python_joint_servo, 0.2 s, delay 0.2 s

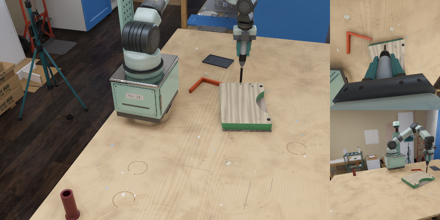R joints -87 56 -66 108 61 61 70, 347 283 965, 0 0 -100, 97 24 0, 32. Camera 557 -1236 1749, -30 76 -58, 94 34 -5
arm.servo_j([-1.512, 0.984, -1.155, 1.877, 1.060, 1.062, 1.221])
arm.gripper.move(0.032)

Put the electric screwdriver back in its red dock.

arm.servo_j([-1.463, 1.022, -1.184, 1.806, 1.070, 1.122, 1.456])
arm.gripper.move(0.000)
